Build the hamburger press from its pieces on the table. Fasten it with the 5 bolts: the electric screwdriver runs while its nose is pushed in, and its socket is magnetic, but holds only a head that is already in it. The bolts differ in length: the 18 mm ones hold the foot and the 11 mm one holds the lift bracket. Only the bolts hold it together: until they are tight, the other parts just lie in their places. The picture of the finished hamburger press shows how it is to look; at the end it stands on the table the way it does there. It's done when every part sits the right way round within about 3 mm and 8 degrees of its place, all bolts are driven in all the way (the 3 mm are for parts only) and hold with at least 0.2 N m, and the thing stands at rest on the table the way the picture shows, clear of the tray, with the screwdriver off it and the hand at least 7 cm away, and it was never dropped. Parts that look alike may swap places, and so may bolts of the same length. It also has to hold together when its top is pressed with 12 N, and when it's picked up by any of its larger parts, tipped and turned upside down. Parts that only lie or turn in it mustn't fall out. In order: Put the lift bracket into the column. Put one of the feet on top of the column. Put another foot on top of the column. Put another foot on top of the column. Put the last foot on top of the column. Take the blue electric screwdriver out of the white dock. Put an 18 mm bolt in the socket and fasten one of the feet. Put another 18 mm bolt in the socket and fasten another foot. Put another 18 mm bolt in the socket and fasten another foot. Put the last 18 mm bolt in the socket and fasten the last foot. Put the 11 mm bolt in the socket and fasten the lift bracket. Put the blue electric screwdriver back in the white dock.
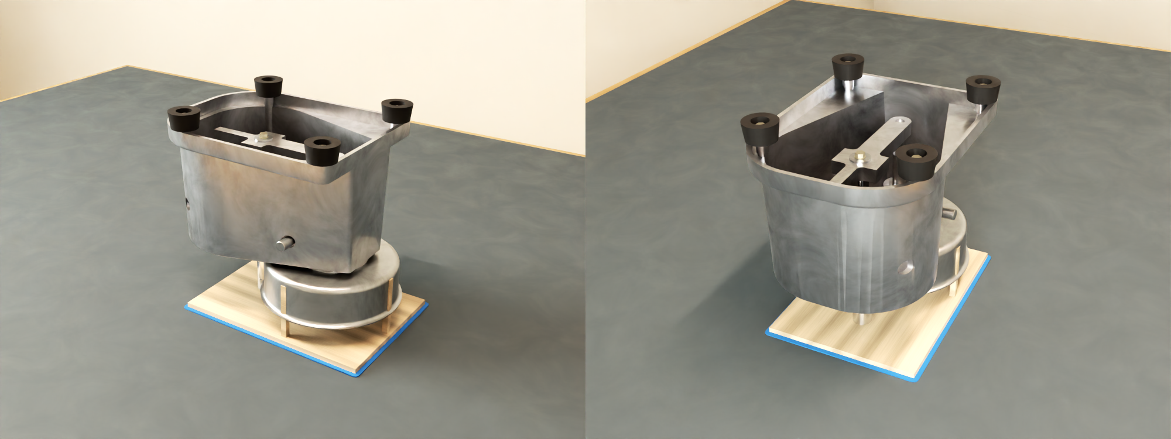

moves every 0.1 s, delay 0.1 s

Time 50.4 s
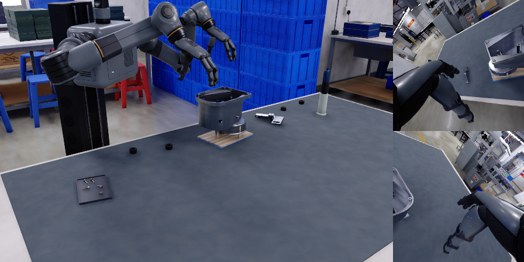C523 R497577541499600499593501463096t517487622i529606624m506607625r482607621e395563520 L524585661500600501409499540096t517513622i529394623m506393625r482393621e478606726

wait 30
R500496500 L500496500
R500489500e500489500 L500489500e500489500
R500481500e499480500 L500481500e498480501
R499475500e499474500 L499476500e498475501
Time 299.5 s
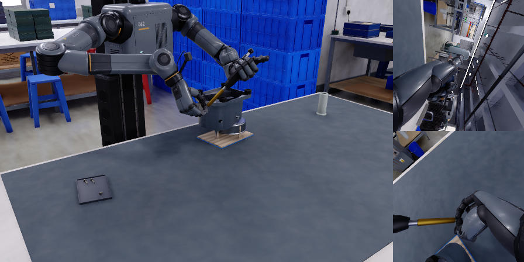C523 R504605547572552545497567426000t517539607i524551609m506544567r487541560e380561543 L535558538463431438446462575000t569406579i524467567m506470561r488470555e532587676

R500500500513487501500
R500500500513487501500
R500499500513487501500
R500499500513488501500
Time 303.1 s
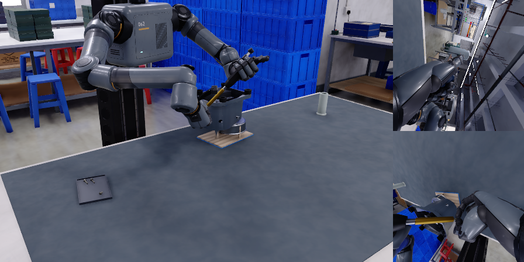C523 R503606546510498599527596499000t517537607i525554609m506544567r487541560e409574541 L535558538463431438446462575000t569406579i524467567m506470561r488471555e532587676

Rt500498500i500504500
Ri500503500m500500501r500500501
Rt500499500i500502500m500500504r500499503
Rm500500505r500499505
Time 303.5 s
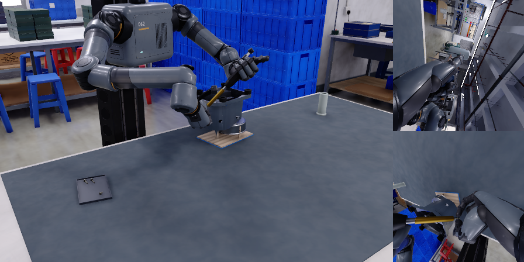C523 R503606546510498599527596499000t517535607i525558609m506544568r487541561e409574541 L535558538462431438446462575000t569406579i524467567m506470561r488471555e532587676

Rm500500505
Rr500500503
Rm500500502r500500502
hold
Rm500500501
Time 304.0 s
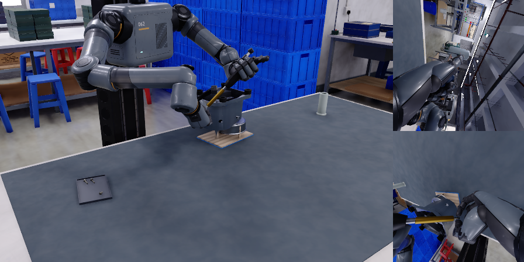C523 R503606546510498599527596499001t517534607i525559609m506544574r487540566e409574541 L535558538462431438446462575000t569406579i524467567m506470561r488471555e532587676

hold
hold
hold
hold
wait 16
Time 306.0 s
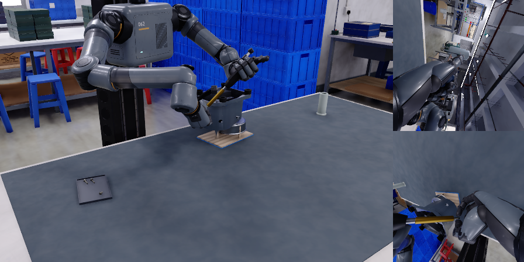C523 R503606546510498599527596499002t517534607i525559609m506544575r487540567e409574541 L535558538462431438446462575000t569406579i524467567m506470561r488471555e532587676

hold
hold
R499500499 L501498500
R495504493 L506492501
R490508487500499500500 L513484503500500499500
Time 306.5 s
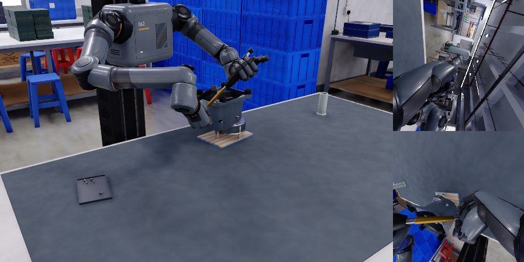C523 R503606546510498599527596499002t517534607i525559609m506544575r487540567e409574541 L535557538462431438446462575000t569406579i524467567m506470561r488471555e533586676

R487507489498495499500 L517477512501501493500
R488503497496491497500 L516472522501501487500
R494493517495489497500 L512472534500501484500
R501483537495488498500e497493498 L507474541500502484500
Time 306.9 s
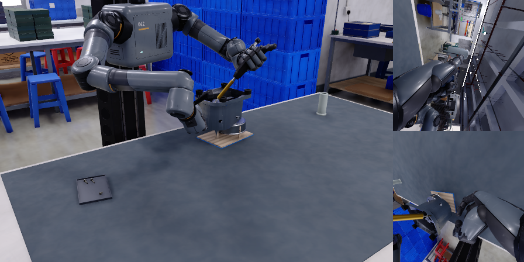C523 R498609543501501600529596499002t517534607i525559609m506544575r487540567e409573541 L542547544453437438442469575000t569406579i524467567m506470561r488471555e540578685

R506478545495489498500 L502478546500502484500
R508477546496491498500 L499481549500502484500
R508477545497492498500 L496487550500502483500
R508477544497493498500 L494490550500502483500
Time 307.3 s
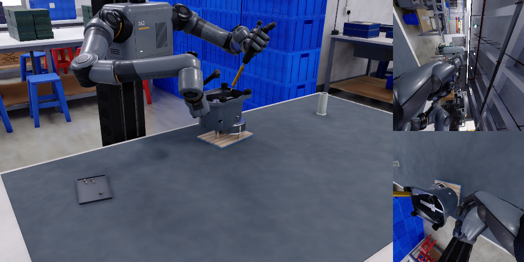C523 R500599563485508599533594497002t517534607i525559609m506544575r487540567e410571540 L542539565438451439438483577000t569406579i524467567m506470561r488471555e540577704

R508477545498493498500 L493496547500502483500
R508477546498493498500 L493501543500502483500
R508477545497493498500 L495510534499502484500e478525518
R508478543497493498500 L496517524499502486500
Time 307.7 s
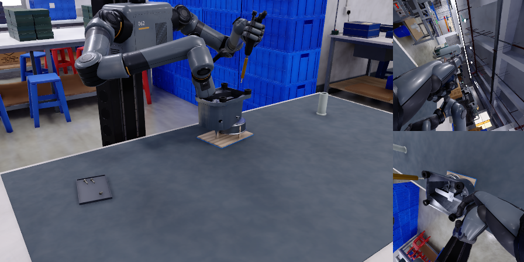C523 R504589583475513596536593497002t517534607i525559609m506544575r487540567e416570540 L539538585426469440437499578000t569405579i524467567m506470561r488471555e532586717

R508480540497493499500 L498519513500502491500r500498496
R506481537498494499500 L499518504
R503485529499496499500 L499511500
R501490520 L499504500
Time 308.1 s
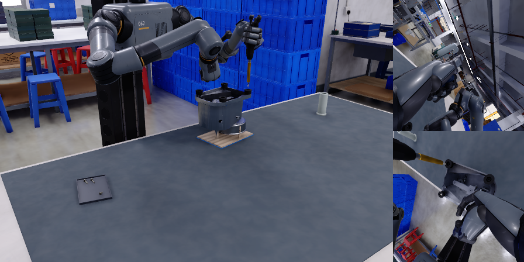C523 R507581600466518592538592497002t517534607i525559609m506544575r487540567e425568541 L538546590422476442439506579000t569405579i524467567m506470561r488471555e527592718

R500495510 L500500500500500499500
R500498503
hold
hold
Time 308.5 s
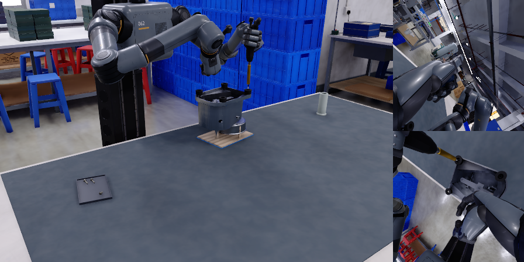C523 R507579604465518592538592497002t517534607i525559609m506544575r487540567e426568542 L538547590422476442439506579000t569405579i524467567m506470561r488471555e527592718

L499499500
hold
hold
hold
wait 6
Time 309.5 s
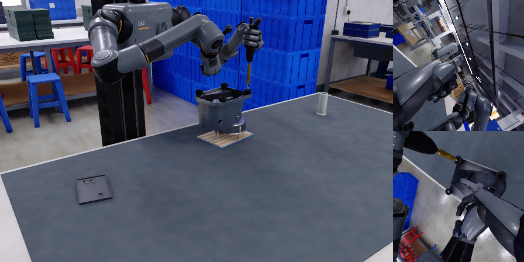C523 R507579604465518592538592497002t517534607i525559609m506544575r487540567e426568542 L537547590422476442439506579000t569405579i524467567m506470561r488471555e527592718

hold
hold
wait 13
L500501500
L499503500
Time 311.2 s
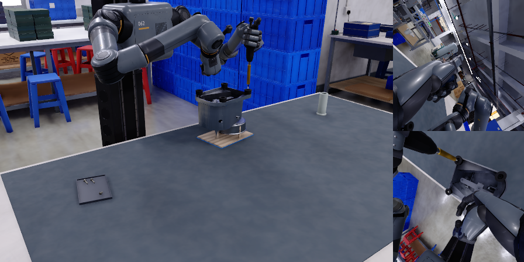C523 R507579604465518592538592497002t517534607i525559609m506544575r487540567e426568542 L538547589422476442439506579000t569405579i524467567m506470561r488471555e527592718

L499505500
L499505500
L499505500
L499504499
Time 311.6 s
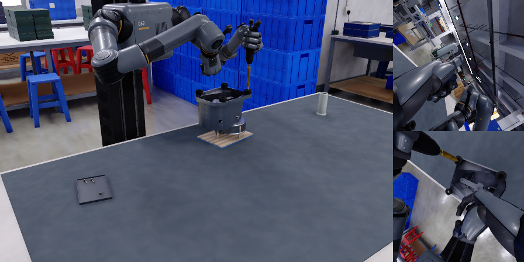C523 R507579604465518592538592497002t517534607i525559609m506544575r487540567e426568542 L537549589422476442439506579000t569405579i524467567m506470561r488471555e526594718

L500503499
L500502500
hold
hold
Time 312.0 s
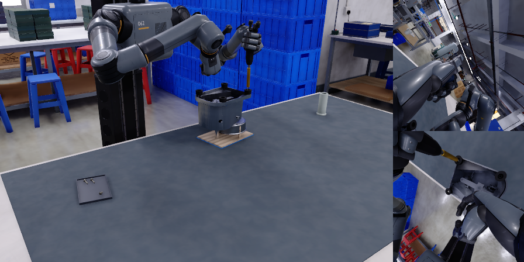C523 R507579604465518592538592497002t517534607i525559609m506544575r487540567e426568542 L537550589422477442439506579000t569405579i524467567m506470561r488471555e526594717

hold
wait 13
L501500500
L501498500
L500497500
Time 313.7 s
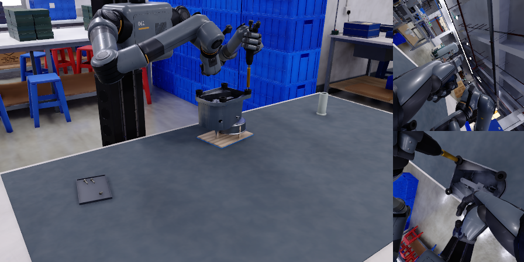C523 R507579604465518592538592497002t517534607i525559609m506544575r487540567e426568542 L537549589422477442439506579000t569405579i524467567m506470561r488471555e526594717

L500498500
L499500500
L499502500
hold
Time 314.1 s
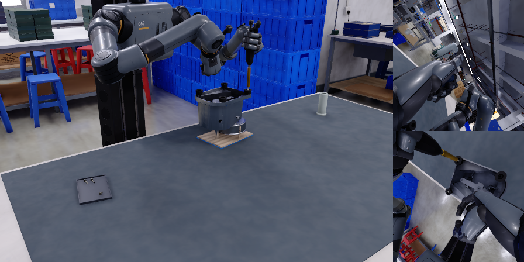C523 R507579604465518592538592497002t517534607i525559609m506544575r487540567e426568542 L537550589422477442439506579000t569405579i524467567m506470561r488471555e526594717

L500501500
hold
hold
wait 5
L499501500
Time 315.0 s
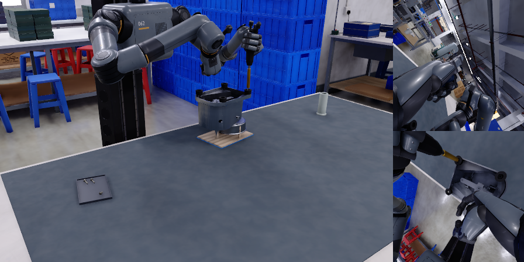C523 R507579604465518592538592497002t517534607i525559609m506544575r487540567e426568542 L538550589422476442439506579000t569405579i524467567m506470561r488471555e525594717

L499502500
L500503500
L500504500
L499503500
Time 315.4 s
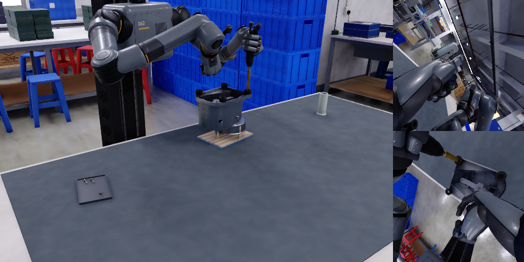C523 R507579604465518592538592497002t517534607i525559609m506544575r487540567e426568542 L537552589422476442439506579000t569405579i524467567m506470561r488471555e525595717

L499502500
hold
L500501499
L500500500
L499500502
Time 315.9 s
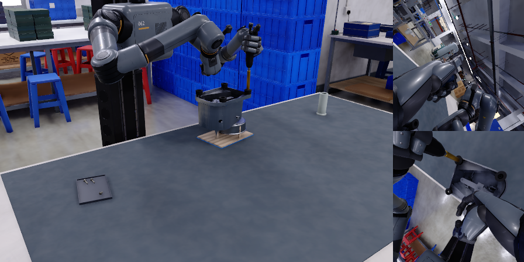C523 R507579604465518592538592497002t517534607i525559609m506544575r487540567e426568542 L537552589422477442439506579000t569405579i524467567m506470561r488471555e524595717

L501500500
L502500498
L500500501
L498499503
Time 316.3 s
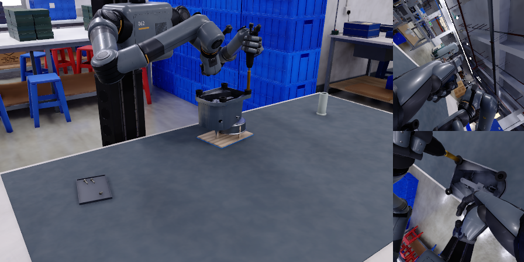C523 R507579604465518592538592497002t517534607i525559609m506544575r487540567e426568542 L538552589422477442439506579000t569405579i524467567m506470561r488471555e524595717

L500499501
L502499498
L500500500
L498500503
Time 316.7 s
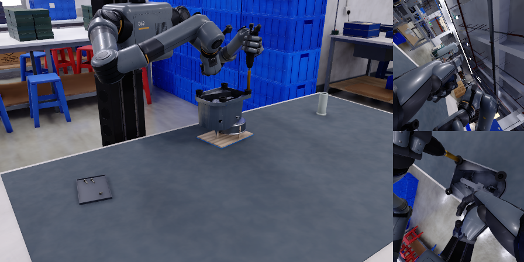C523 R507579604465518592538592497002t517534607i525559609m506544575r487540567e426568542 L538552589422476442439506579000t569405579i524467567m506470561r488471555e524596717

L500500501
L502500498
L502500499
L501500501
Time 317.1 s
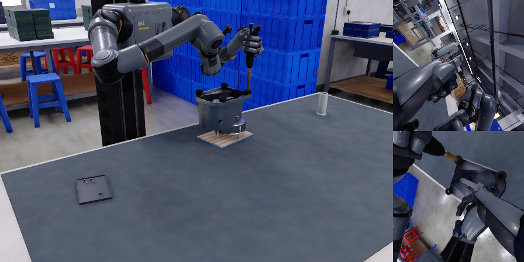C523 R507579604465518592538592497002t517534607i525559609m506544575r487540567e426568542 L538552589422476442439506579000t568405579i524467567m506470561r488471555e524596717

hold
hold
hold
hold
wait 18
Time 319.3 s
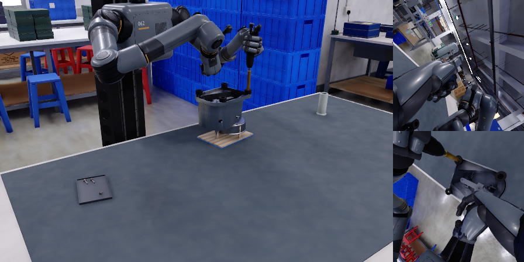C523 R507579604465518592538592497002t517534607i525559609m506544575r487540567e426568542 L538552589422476442439506579000t568405579i524467567m506470561r488471555e524596717

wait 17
R496503496499500499500 L499501500
R488508488499499499500 L498502499
R480513479498498497500 L497503498
R473517471497496495500 L498503498
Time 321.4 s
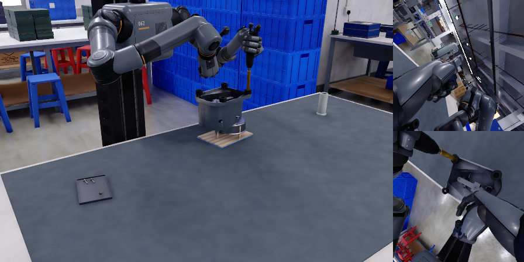C523 R502582599465520591541591495002t517534607i525559609m506544575r487540567e419569540 L537553589422477442439507579000t569405579i524467567m506470561r488471555e524596717

R469518467495494493500 L499504499
R468518466492492490500 L500504500
R468518466491491489500 L501504500
R467518466492490489500 L501504500
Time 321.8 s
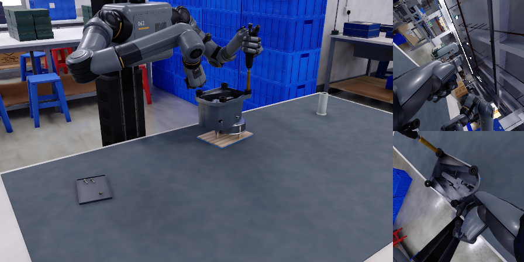C523 R487590584459535584554584491002t517534607i525559609m506544575r487540567e402567539 L537553589422478442439507579000t569405579i524467567m506470561r488471555e524596717

R467517465492490489500
R467516465492491490500e461482504
R467516465492491490500
R467516465492491490500 L501504500
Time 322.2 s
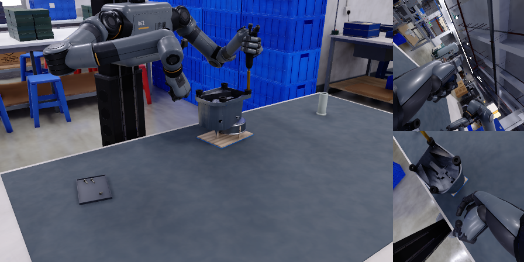C523 R472598568456552573568572490002t517534607i525559609m506544575r487540567e385560541 L537553589422478442439507579000t569405579i524467567m506470561r488471555e524596717

R466516465492492490500
R466516465491492490500
R466516466491491490500 L500504500
R467516466492491489500
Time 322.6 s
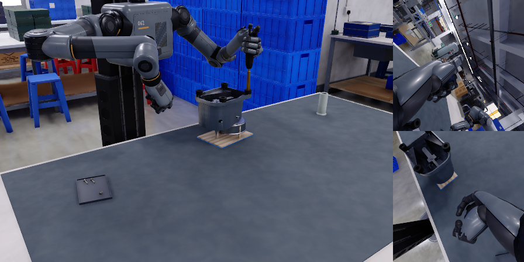C523 R457606553457568559580559491002t517534607i525559609m506544575r487540567e370549547 L537554589422478442439507579000t569405579i524467567m506470561r488471555e524596717

R467517466492491489500
R467518466491491490500 L501504499
R467519466491491490500
R467519465491490489500
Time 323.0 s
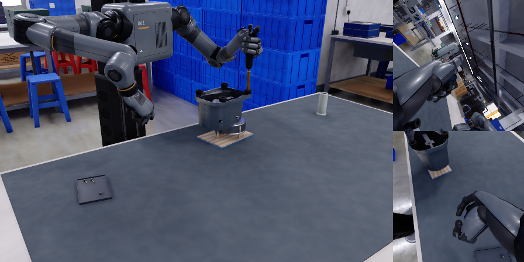C523 R442614537463582544590543495002t517534607i525559609m506544575r487540567e360541554 L537554589422478442439507579000t569405579i524467567m506470561r488471555e523596717

R467521466491490489500
R467523467491490489500 L500504500
R469523470490490489500
R471523472490490489500 L501504500
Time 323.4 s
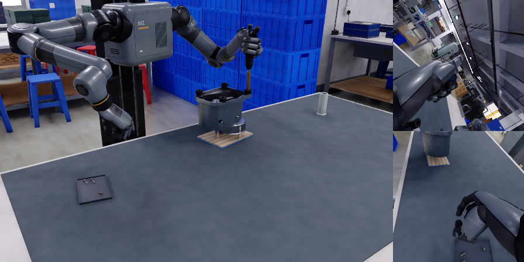C523 R428623522474593526596526504002t517534607i525559609m506544575r487540567e351552562 L537554589422478442439507579000t569405579i524467567m506470561r488471555e523596717

R473524475490490489500
R477524477490490489500 L501504499
R480524481490489489500e496519510
R483525484491489489500
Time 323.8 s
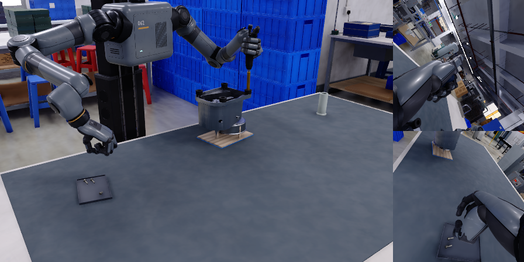C523 R417634512488599509598510517002t517534607i525559609m506544575r487540567e348562568 L537554589422478441439507579000t569405579i524467567m506470561r488471555e523596717

R487527487492491490500 L501504500
R491530491494494493500
R495529495496496496500
R499523498
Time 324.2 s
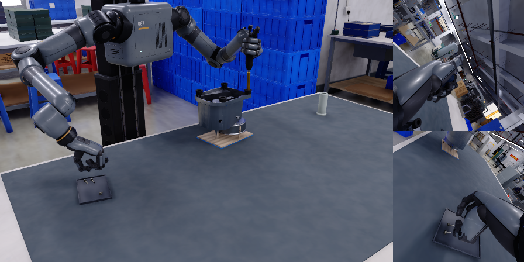C523 R412647507499600499596501527002t517534607i525559609m506544575r487540567e350571570 L537554589422478441439507579000t569405579i524467567m506470561r488471555e523596717

R500514499499500500500 L501504500
R501505500
hold
hold
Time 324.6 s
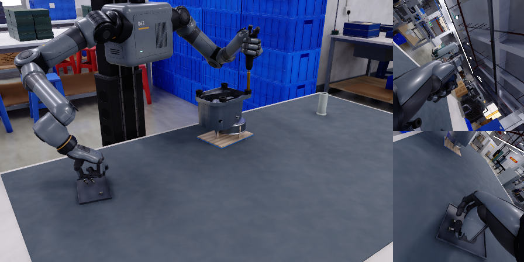C523 R412651507499600498596501527002t517534607i525559609m506544575r487540567e351573570 L537555589422478442439507579000t569405579i524467567m506470561r488471555e523597717

L501504499
hold
hold
hold
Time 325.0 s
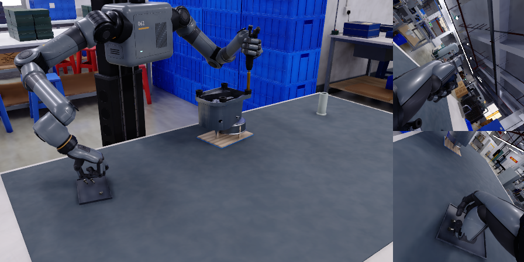C523 R412650507499600498596501527002t517534607i525559609m506544575r487540567e351573570 L537555589422478441439507579000t569406579i524467567m506470561r488471555e523597717

hold
hold
L501501500
L501499501
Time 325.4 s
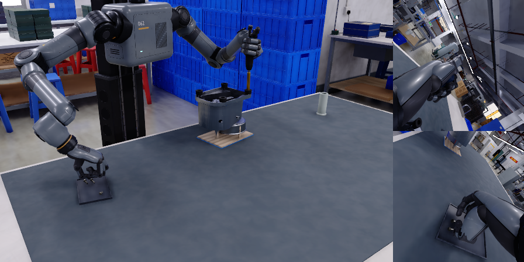C523 R412650507499600498596501527002t517534607i525559609m506544575r487540567e351573570 L537555589422478441439507579000t569406579i524467567m506470561r488471555e523596717

L501498501
L501498500
R500500500 L501498500
hold
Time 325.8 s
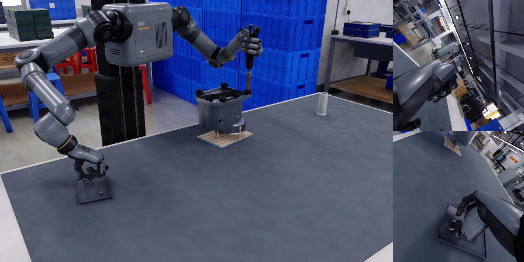C523 R412651507499600498596501527002t517534607i525559609m506544575r487540567e351573570 L538554589422477442439506579000t569405579i524467567m506470561r488471555e524596717

hold
hold
hold
hold
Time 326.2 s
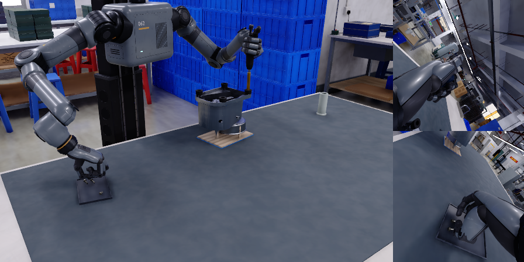C523 R412651507499600498596501527002t517534607i525559609m506544575r487540567e351573570 L538554589422476442439506579000t568405579i524467567m506470561r488471555e523597716

Lr500498496
hold
hold
hold
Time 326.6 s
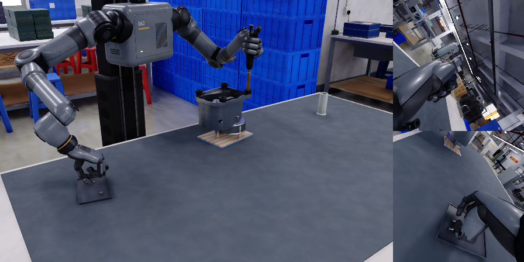C523 R412651507499600498596501527002t517534607i525559609m506544575r487540567e351573570 L538554589422476442439506579000t568405579i524467567m506470561r488471555e523597716

hold
hold
hold
hold
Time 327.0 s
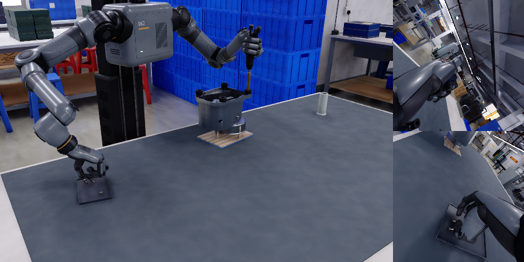C523 R412651507499600498596501527002t517534607i525559609m506544575r487540567e351573570 L538554589422476442439506579000t568405579i524467567m506470561r488471555e523597716

hold
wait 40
R499503500
R499508501
R499510501500501500500
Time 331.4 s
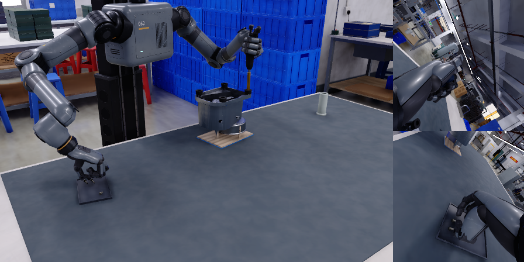C523 R412652507499600498596501527002t517534607i525559609m506544575r487540567e351574570 L538554589422476442439506579000t568405579i524467567m506470561r488471555e523597716

R500507500
R500503499
R499502500
hold
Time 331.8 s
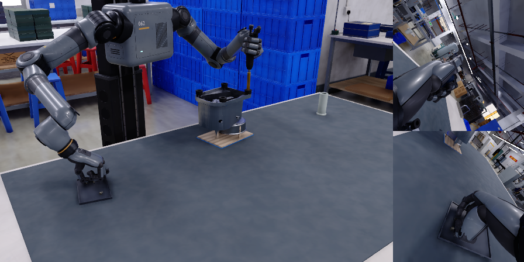C523 R413654507499600498597501526001t517534607i525559609m506544575r487540567e352575570 L538554589422476442439506579000t568405579i524467567m506470561r488471555e523597716

Rt500502501i500496500
Rt500504501i500495500
Ri500495500
Rt500503501i500495500
